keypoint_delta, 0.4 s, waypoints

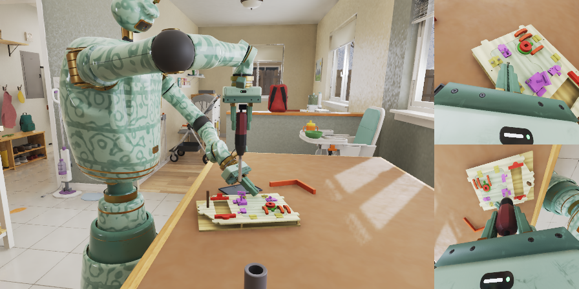R 74 122 874, 0 100 1, -99 0 -12, 34. L 133 367 949, 63 58 -51, -63 0 -78, 2. Base. Camera 410, 0 20 98, 100 0 0

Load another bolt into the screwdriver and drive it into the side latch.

R506478529490501499509501501 L460460513516488505509488499 B500500500
